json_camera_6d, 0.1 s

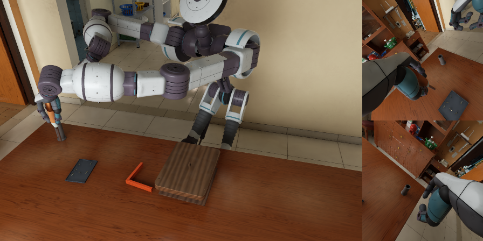R -497 -160 1493, 2 83 56, -100 -4 9, 10, tips 24 37 133, 26 80 135, 9 54 93. L -538 -6 1236, 3 82 57, 83 30 -47, 24, tips 21 -35 152, 34 -81 154, 8 -79 154. Base. Camera 971, -2 -83 -56
{"right": {"position": [-0.497, -0.160, 1.493], "rotation": [-0.097, 0.559, -0.824, -0.995, -0.040, 0.090], "gripper": 0.010, "thumb": [0.024, 0.037, 0.133], "index": [0.026, 0.080, 0.135], "middle": [0.009, 0.054, 0.093]}, "left": {"position": [-0.538, -0.006, 1.236], "rotation": [0.555, -0.491, 0.671, 0.831, 0.295, -0.471], "gripper": 0.024, "thumb": [0.021, -0.035, 0.152], "index": [0.034, -0.081, 0.154], "middle": [0.008, -0.079, 0.154]}, "base": [0.000, 0.000, 0.000]}

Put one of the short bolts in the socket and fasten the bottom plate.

{"right": {"position": [-0.496, -0.160, 1.493], "rotation": [-0.097, 0.558, -0.824, -0.995, -0.041, 0.089], "gripper": 0.010, "thumb": [0.024, 0.036, 0.134], "index": [0.026, 0.080, 0.135], "middle": [0.009, 0.055, 0.092]}, "left": {"position": [-0.537, -0.008, 1.235], "rotation": [0.556, -0.491, 0.671, 0.831, 0.296, -0.471], "gripper": 0.010, "thumb": [0.023, -0.057, 0.146], "index": [0.032, -0.066, 0.149], "middle": [0.008, -0.067, 0.149]}, "base": [0.000, 0.000, 0.116]}
